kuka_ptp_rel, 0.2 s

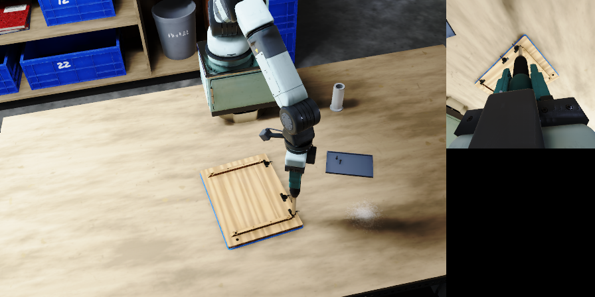R joints 4 47 18 88 -17 48 -45, 546 41 189, 0 0 -100, 90 -43 0, 36. Camera 1352 -247 1173, -70 9 -71, 18 98 -6

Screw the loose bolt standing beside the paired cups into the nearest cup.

PTP_REL {A1 0.01, A2 0.20, A3 -0.03, A4 -0.21, A5 -0.03, A6 0.01, A7 -0.06}
GRIP(25.9)
